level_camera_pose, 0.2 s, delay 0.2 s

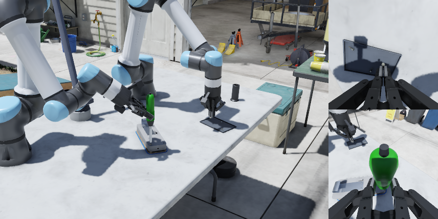R -52 584 1311, 78 61 13, 18 -2 -98, 31. L 242 700 1596, 6 99 13, -84 -2 54, 2. Camera 758, 1 40 92, 100 -2 0
R487646578578561513518498402031 L560675649506599513416498554002

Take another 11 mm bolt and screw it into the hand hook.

R487646578578561513518498402022 L555668646485599495418490557000
